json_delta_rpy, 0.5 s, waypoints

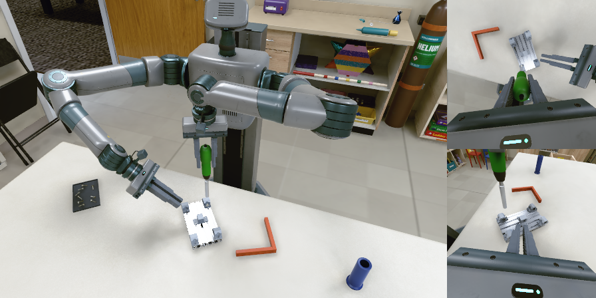R 530 -6 93, -9 78 -62, 100 9 -4, 8. L 459 75 238, 0 0 -100, 43 -90 0, 36. Base. Camera 1135 379 889, -73 -27 -63, -35 94 1

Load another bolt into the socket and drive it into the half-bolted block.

{"right": {"position": {"x": 14.1, "y": -218.3, "z": -22.1}, "rotation": {"roll": -30.5, "pitch": -0.3, "yaw": -6.0}}, "left": {"position": {"x": -0.2, "y": -0.3, "z": 0.7}, "rotation": {"roll": -0.1, "pitch": 0.0, "yaw": 0.0}, "grip": 0.21}}
